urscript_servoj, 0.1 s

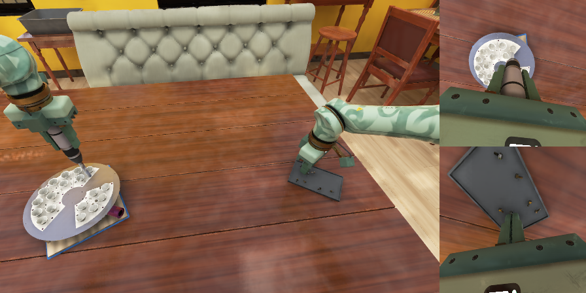R joints 95 49 -112 81 -109 71 161, 551 -334 776, 4 3 -100, -55 84 0, 2. L joints 100 42 -91 72 124 -107 -116, 602 314 928, 1 0 -100, 1 -100 0, 32. Torso joints 266. Base. Head -8 46. Camera 176 -12 1303, 69 -10 -71, -14 -99 0
servoj([1.6611, 0.8466, -1.9592, 1.4201, -1.9098, 1.2414, 2.8034]) # right
rq_move(251) # right
servoj([1.7536, 0.7394, -1.5963, 1.2544, 2.1675, -1.8657, -2.0248]) # left
rq_move(180) # left
set_torso([0.266])
set_base([0.000, 0.000, 0.0000])
set_head([-0.1399, 0.7961])

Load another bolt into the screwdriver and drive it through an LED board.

servoj([1.6628, 0.8462, -1.9591, 1.4194, -1.9092, 1.2435, 2.8018]) # right
rq_move(255) # right
servoj([1.7469, 0.7395, -1.5955, 1.2527, 2.1622, -1.8581, -2.0311]) # left
rq_move(203) # left
